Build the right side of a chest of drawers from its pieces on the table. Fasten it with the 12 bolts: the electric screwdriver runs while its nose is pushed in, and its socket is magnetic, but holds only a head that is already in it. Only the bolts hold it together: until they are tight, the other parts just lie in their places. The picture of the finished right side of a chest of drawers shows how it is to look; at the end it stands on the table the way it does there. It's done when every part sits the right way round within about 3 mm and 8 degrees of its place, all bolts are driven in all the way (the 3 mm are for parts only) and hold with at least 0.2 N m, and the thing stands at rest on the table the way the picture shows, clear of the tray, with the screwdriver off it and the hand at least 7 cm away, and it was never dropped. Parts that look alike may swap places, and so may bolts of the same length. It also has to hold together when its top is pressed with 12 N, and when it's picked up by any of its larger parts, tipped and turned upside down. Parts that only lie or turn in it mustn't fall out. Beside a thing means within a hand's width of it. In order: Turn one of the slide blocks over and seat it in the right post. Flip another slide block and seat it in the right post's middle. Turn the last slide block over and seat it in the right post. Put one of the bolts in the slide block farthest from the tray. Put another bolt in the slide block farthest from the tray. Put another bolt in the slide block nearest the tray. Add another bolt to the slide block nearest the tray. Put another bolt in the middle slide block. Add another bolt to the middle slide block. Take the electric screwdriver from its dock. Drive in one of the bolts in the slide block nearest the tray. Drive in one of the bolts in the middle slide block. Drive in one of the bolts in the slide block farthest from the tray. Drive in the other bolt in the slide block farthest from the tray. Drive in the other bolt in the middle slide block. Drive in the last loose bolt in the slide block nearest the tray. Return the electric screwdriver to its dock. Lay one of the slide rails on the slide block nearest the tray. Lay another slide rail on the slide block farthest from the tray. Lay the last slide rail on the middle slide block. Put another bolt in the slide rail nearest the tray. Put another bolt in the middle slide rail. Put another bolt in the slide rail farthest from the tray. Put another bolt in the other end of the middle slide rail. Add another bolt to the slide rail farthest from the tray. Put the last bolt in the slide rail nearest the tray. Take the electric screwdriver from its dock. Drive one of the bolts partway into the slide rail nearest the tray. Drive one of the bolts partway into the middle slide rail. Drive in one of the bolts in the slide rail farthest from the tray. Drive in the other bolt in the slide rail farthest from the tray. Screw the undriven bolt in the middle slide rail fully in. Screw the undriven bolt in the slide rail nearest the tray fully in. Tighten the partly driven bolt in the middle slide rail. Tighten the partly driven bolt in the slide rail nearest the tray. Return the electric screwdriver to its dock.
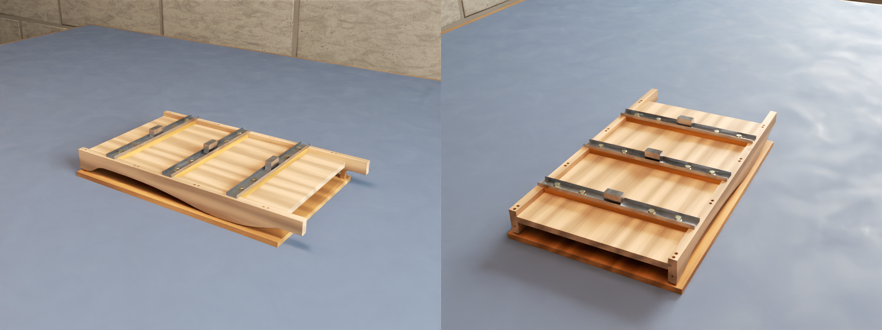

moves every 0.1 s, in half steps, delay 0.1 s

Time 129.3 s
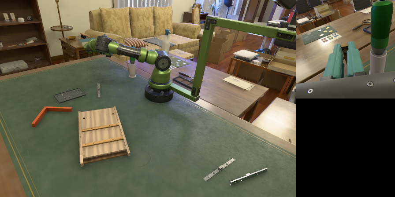C532 R467603565596514524524500403013e449570488

hold
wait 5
R500504500
R502506501
R502510501
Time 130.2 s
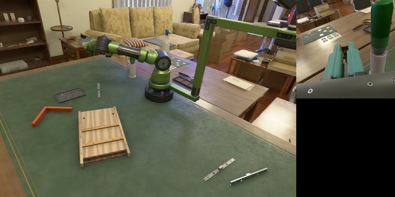C532 R466604565596515524524500403013e449570488

R498512499
R488510497498500503500
R478510494497500510500
R470514492497500517500
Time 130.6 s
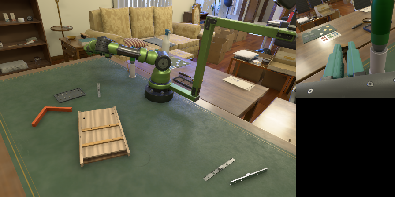C532 R466605565596515524524500403013e449571488

R462518489495500525500e502488504
R454522487490500536500
R452526488487500546500
R452530488487500550500
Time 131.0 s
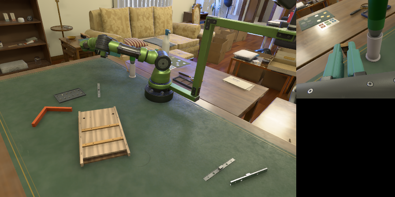C532 R457609562591533523525500403013e450568489

R453534489487500553500
R458534489486500555500
R462534489486500555500e520450498
R466536491486500555500
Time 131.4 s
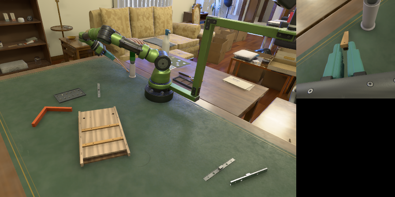C532 R447615560572567518525500403013e453557491

R467538492486500555500
R469538493487500553500
R472542493487500553500
R475550492487500553500
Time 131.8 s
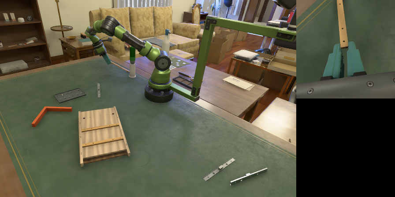C532 R440623558539591510525500403013e459547491

R480550495490500545500e519474516
R487542499492500533500
R491532499495500520500
R496528500497500512500
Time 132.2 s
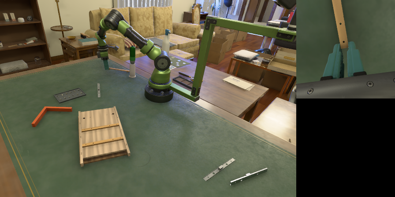C532 R436634557508600502524500403013e463541495

R497524498498500508500
R498518499499500506500
R498512499
R500506500499500502500
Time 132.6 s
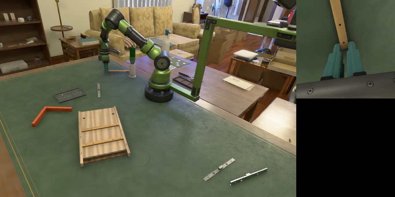C532 R435639557500600500524500403013e463541497

hold
hold
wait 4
R500500500500500500516
hold
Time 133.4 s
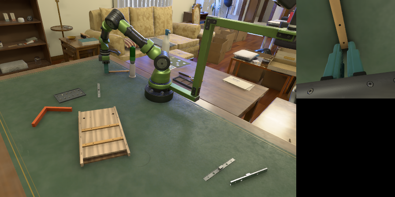C532 R435640557500600500524500403013e463541497

hold
hold
hold
R500498500
